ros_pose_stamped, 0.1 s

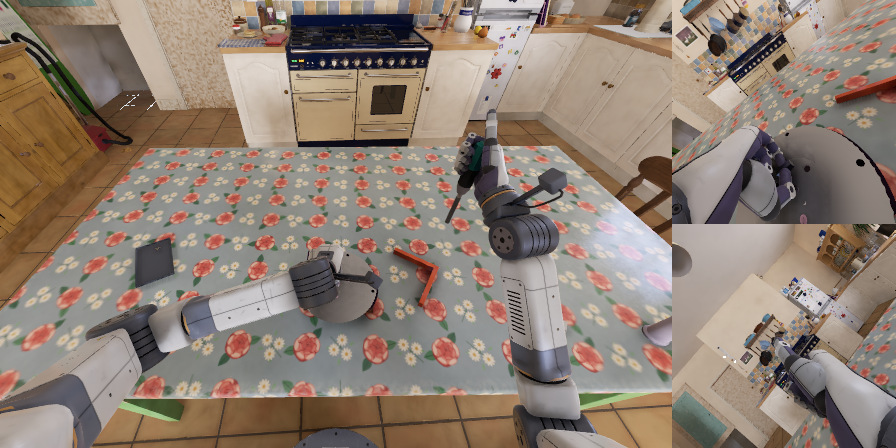R 600 -223 1131, 65 75 13, 73 -66 17, 0, tips 68 94 79, 22 40 70, 5 35 66, -11 33 64, -27 36 66. L 483 0 830, 12 -7 -99, -99 8 -13, 0, tips 19 -38 106, 19 -57 107, 7 -45 63, -10 -43 56, -22 -42 51. Base. Camera 130 0 1391, 69 0 -73, 0 -100 0
right_pose: {position: {x: 0.6000, y: -0.2227, z: 1.1308}, orientation: {x: -0.573, y: -0.323, z: -0.709, w: 0.255}}
right_gripper: {position: 0.0000}
right_thumb: {thumb_x: 0.0676, thumb_y: 0.0938, thumb_z: 0.0793}
right_index: {index_x: 0.0216, index_y: 0.0397, index_z: 0.0704}
right_middle: {middle_x: 0.0048, middle_y: 0.0353, middle_z: 0.0662}
right_ring: {ring_x: -0.0112, ring_y: 0.0329, ring_z: 0.0642}
right_little: {little_x: -0.0271, little_y: 0.0356, little_z: 0.0663}
left_pose: {position: {x: 0.4829, y: 0.0001, z: 0.8296}, orientation: {x: -0.675, y: 0.734, z: -0.069, w: 0.020}}
left_gripper: {position: 0.0000}
left_thumb: {thumb_x: 0.0191, thumb_y: -0.0380, thumb_z: 0.1057}
left_index: {index_x: 0.0186, index_y: -0.0568, index_z: 0.1069}
left_middle: {middle_x: 0.0066, middle_y: -0.0447, middle_z: 0.0629}
left_ring: {ring_x: -0.0100, ring_y: -0.0425, ring_z: 0.0558}
left_little: {little_x: -0.0217, little_y: -0.0420, little_z: 0.0509}
base: {forward: 0.0000, left: 0.0000, turn_left: 0.000}

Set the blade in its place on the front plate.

right_pose: {position: {x: 0.6001, y: -0.2226, z: 1.1312}, orientation: {x: -0.575, y: -0.324, z: -0.707, w: 0.254}}
right_thumb: {thumb_x: 0.0640, thumb_y: 0.0957, thumb_z: 0.0793}
right_index: {index_x: 0.0217, index_y: 0.0405, index_z: 0.0670}
right_middle: {middle_x: 0.0049, middle_y: 0.0377, middle_z: 0.0607}
right_ring: {ring_x: -0.0120, ring_y: 0.0353, ring_z: 0.0597}
right_little: {little_x: -0.0275, little_y: 0.0373, little_z: 0.0630}
left_pose: {position: {x: 0.4847, y: 0.0001, z: 0.8286}, orientation: {x: -0.675, y: 0.734, z: -0.066, w: 0.017}}
left_thumb: {thumb_x: 0.0217, thumb_y: -0.0571, thumb_z: 0.0938}
left_index: {index_x: 0.0233, index_y: -0.0381, index_z: 0.0918}
left_middle: {middle_x: 0.0066, middle_y: -0.0445, middle_z: 0.0630}
left_ring: {ring_x: -0.0102, ring_y: -0.0428, ring_z: 0.0555}
left_little: {little_x: -0.0213, little_y: -0.0419, little_z: 0.0509}
base: {forward: 0.0000, left: 0.0001, turn_left: 0.000}
